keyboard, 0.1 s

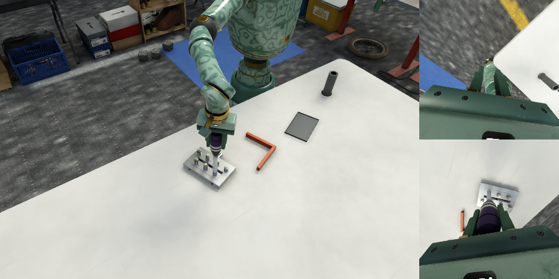R 22 724 643, -1 100 0, -98 -1 20, 37. L 785 644 1426, 0 100 0, -41 0 -91, 24. Base. Camera 911, 0 74 67, 100 0 0

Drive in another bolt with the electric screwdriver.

R> x10
